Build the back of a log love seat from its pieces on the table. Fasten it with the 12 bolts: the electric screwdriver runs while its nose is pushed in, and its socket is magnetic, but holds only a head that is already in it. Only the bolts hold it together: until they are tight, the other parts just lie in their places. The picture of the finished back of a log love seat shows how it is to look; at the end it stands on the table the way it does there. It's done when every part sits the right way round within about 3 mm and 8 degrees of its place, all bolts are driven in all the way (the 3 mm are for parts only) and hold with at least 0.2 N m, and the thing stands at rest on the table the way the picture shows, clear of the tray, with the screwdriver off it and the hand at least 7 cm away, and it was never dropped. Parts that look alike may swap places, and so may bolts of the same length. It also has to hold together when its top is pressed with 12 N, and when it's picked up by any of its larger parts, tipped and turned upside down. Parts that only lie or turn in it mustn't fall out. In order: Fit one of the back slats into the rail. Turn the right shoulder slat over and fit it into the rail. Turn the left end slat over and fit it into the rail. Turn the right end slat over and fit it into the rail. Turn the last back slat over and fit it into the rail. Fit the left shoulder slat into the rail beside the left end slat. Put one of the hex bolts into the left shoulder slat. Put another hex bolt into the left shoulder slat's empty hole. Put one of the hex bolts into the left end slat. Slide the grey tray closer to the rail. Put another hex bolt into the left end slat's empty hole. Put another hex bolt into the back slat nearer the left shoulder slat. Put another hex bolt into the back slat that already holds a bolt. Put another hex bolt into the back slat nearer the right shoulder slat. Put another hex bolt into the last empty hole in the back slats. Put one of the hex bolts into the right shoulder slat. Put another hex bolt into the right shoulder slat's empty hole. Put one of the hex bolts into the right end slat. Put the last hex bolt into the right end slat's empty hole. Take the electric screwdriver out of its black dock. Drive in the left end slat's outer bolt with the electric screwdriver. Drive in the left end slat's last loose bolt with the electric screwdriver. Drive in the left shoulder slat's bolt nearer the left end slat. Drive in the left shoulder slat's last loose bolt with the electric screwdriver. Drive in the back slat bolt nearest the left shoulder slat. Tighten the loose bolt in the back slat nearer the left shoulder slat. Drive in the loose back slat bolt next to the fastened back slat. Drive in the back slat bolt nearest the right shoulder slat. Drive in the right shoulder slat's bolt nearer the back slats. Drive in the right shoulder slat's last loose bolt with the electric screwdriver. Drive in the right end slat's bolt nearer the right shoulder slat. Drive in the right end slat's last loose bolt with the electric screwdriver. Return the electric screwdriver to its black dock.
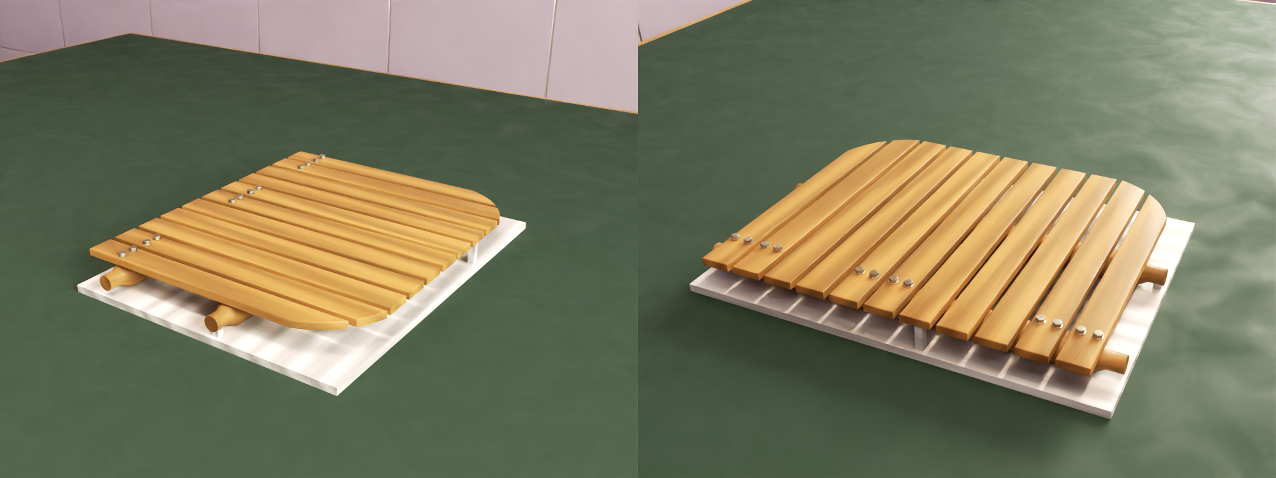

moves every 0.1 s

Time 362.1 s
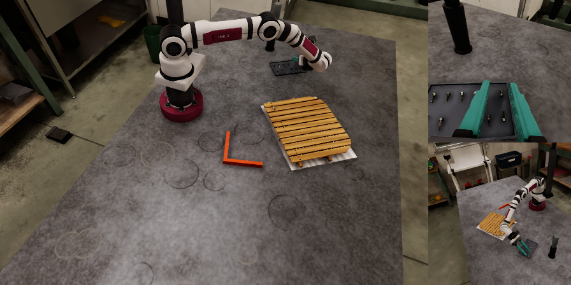C551 R597675516495552585600500506032

hold
hold
hold
R500500500500500500478
R501501500500499500500
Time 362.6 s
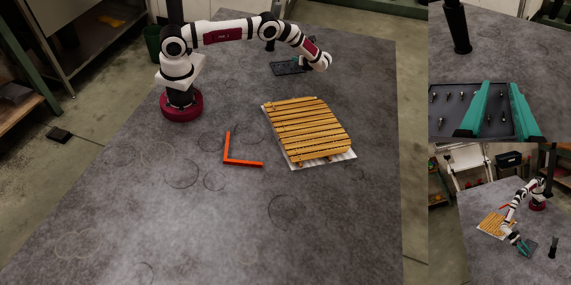C551 R597675516495552585600500506032

R502502500500498500500
R502504500500498500500
R502505499500498500500
R502505499
R502505500
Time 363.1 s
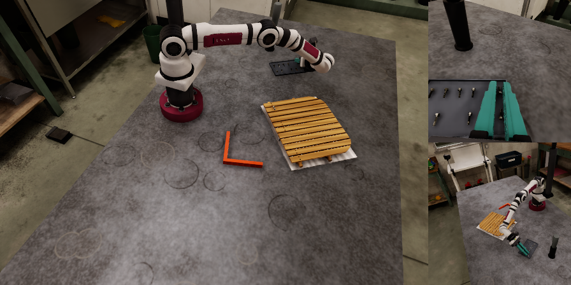C551 R598677515492553585600500509010

R501504500
R500502500
R499501500
R498501500
R498500500
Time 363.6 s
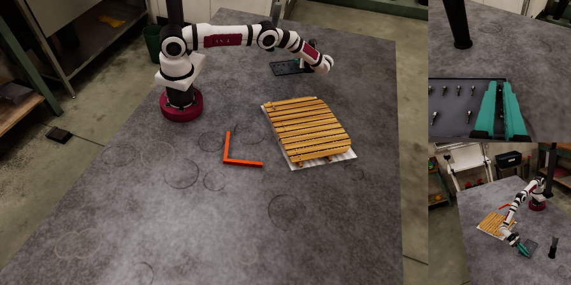C551 R598678515492553585600500509010

R498499500
hold
R499501500
R499502500
R500502500
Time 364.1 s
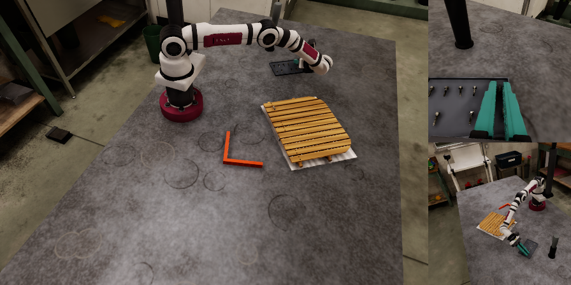C551 R597678515492553585600500509010

R500503500
hold
R500501500
R500501499
hold
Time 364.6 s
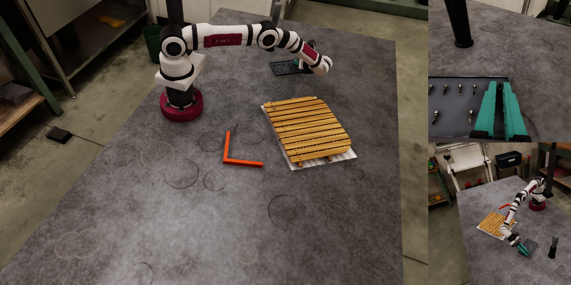C551 R597679515492552585600500509010

R500501500
hold
hold
hold
hold
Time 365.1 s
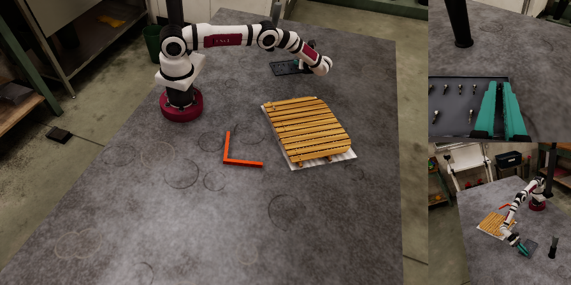C551 R597679515492552585600500509010

hold
hold
hold
hold
hold
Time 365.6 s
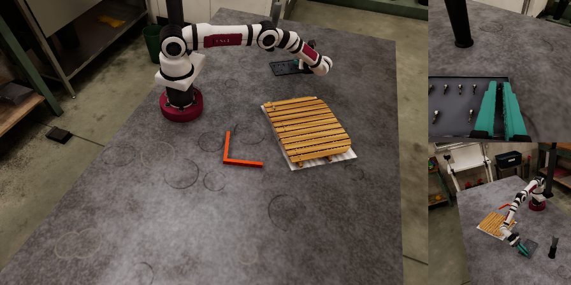C551 R597679515492552585600500509010

hold
R500501500500500500497
hold
R500501500500500500506
R500501500500500500506
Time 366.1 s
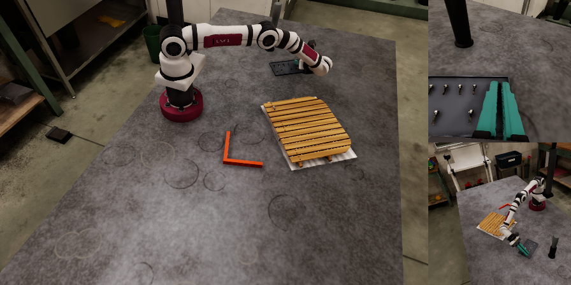C551 R597679515492552585600500509007

hold
hold
hold
hold
hold
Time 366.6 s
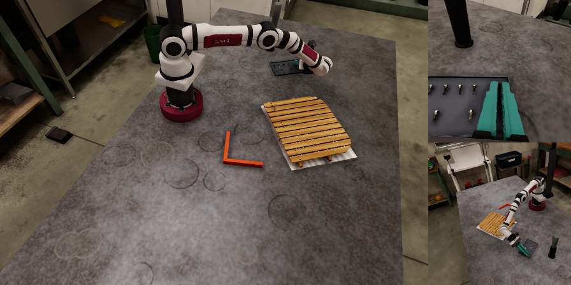C551 R597679515492552585600500509007

hold
hold
hold
hold
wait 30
R500501500499500500490
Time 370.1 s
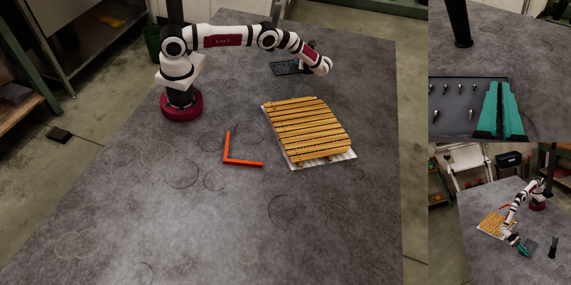C551 R597679515492552585600500509007

R500498500
R499494500
R497490498498499501500
R494488494495499502500
R488486486489499504500
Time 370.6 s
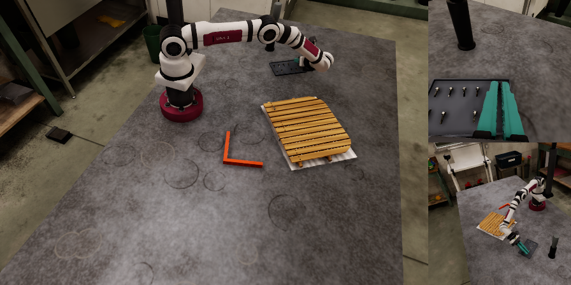C551 R596676514491555583600502509006

R481486478483498506500
R474489468477497507500
R469492459473497507500
R468494454471497507500
R469494451471496506500
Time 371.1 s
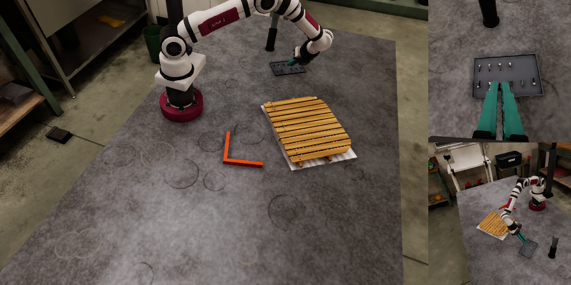C551 R584670499484580558599514508006

R472492449472496504500
R474490447472496501500
R475490447473496499500
R477490447474495497500
R479490447474493495500
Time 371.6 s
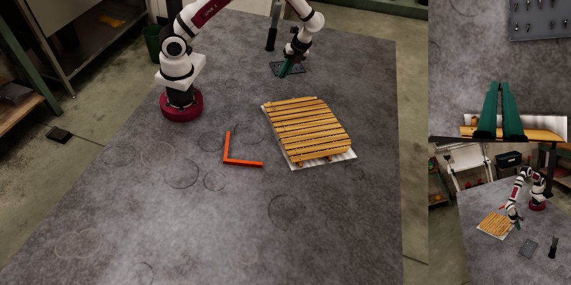C551 R568665468482598509598518505006

R480491448475492492500
R481494450477491490500
R483498454479490490500
R486504463483491491500
R490508474488492492500
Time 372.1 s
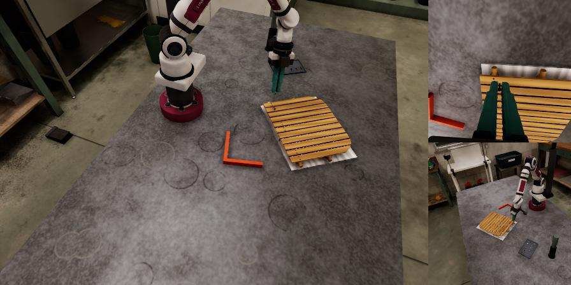C551 R558664444501595470599505516006

R494511484493494494500
R496512492496497497500
R498510497498499499500
R499506499
R499503499
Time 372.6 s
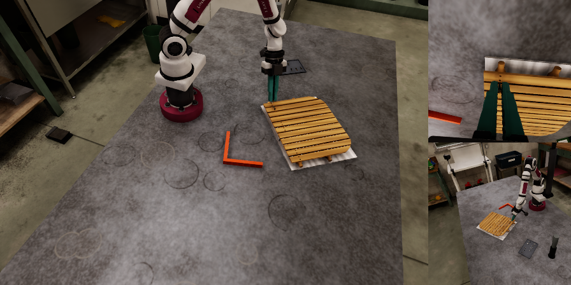C551 R556669439508593463598500522006

hold
hold
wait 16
R500501500
R501502500
R501503500
